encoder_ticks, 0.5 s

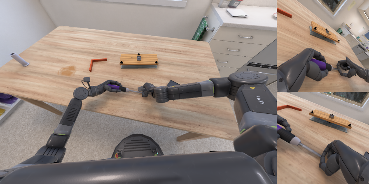R joints 77 39 -108 117 18 -59 117, 447 -57 -4, 5 37 -93, 100 -9 2, 0, tips 18 39 106, 19 51 108, 7 44 66, -10 42 58, -22 41 53. L joints 13 27 -13 102 79 -54 34, 461 95 51, -15 -93 -33, -98 8 20, 23, tips 15 -26 124, 23 -63 125, 6 -64 125, -10 -43 56, -22 -42 51. Torso joints 244. Base. Head -3 53. Camera 107 -4 558, 53 -4 -85, -6 -100 1
2927,2491,821,3380,2250,1374,3379,0,18,39,106,19,51,108,7,44,66,-10,42,58,-22,41,53,2199,2361,1902,3210,2946,1431,2439,23,15,-26,124,23,-63,125,6,-64,125,-10,-43,56,-22,-42,51,244,0,0,2048,2010,2649

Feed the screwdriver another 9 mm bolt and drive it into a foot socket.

2928,2491,822,3382,2252,1371,3378,0,18,43,103,19,48,107,7,44,66,-10,42,58,-22,41,53,2253,2382,1865,3239,2829,1315,2787,8,17,-50,116,21,-52,122,6,-55,122,-10,-43,56,-22,-42,51,244,0,0,2048,2009,2649
